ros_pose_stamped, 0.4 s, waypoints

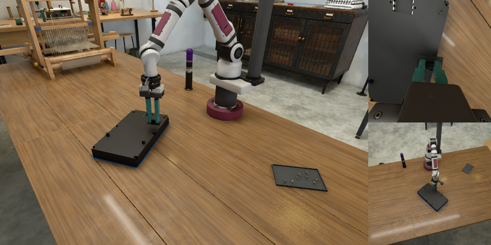R 376 -41 85, 0 1 -100, -60 80 0, 17. Camera 803 615 538, -57 -64 -52, -75 66 1
pose: {position: {x: 0.3758, y: -0.0405, z: 0.0848}, orientation: {x: -0.318, y: 0.948, z: 0.003, w: 0.003}}
gripper: {position: 0.0168}

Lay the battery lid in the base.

pose: {position: {x: 0.3458, y: -0.1205, z: 0.0868}, orientation: {x: -0.052, y: 0.999, z: -0.001, w: -0.001}}
gripper: {position: 0.0000}
